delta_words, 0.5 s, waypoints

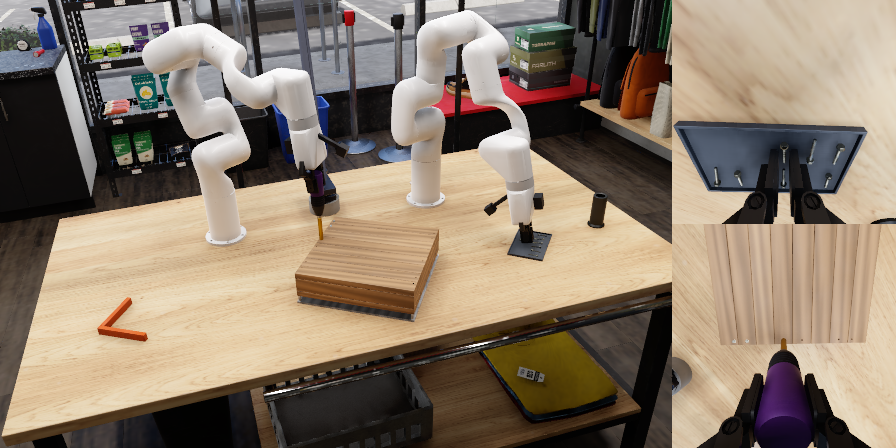R -95 677 1444, 11 99 -4, -35 0 -94, 36. L 489 915 1520, 19 98 -9, 41 0 91, 9. Camera 946, -3 49 87, 100 6 0

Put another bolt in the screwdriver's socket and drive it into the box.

R left 2 up 6 away 2 tipaway 0 close 36 L right 0 close 9
